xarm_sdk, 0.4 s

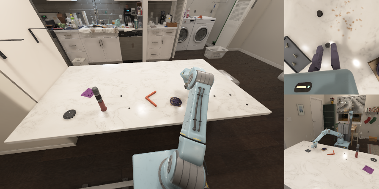R 590 -347 794, -37 -39 -85, -72 69 0, 23. Base. Camera 21 175 1396, 71 -8 -70, -12 -99 0
arm.set_servo_cartesian([589.6, -347.1, 794.1, 179.9, -32.2, -133.5])
arm.set_gripper_position(270)
base.move(0.0, 0.0, 0.0)

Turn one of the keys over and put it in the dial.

arm.set_servo_cartesian([586.7, -355.6, 789.1, 180.1, -32.1, -117.6])
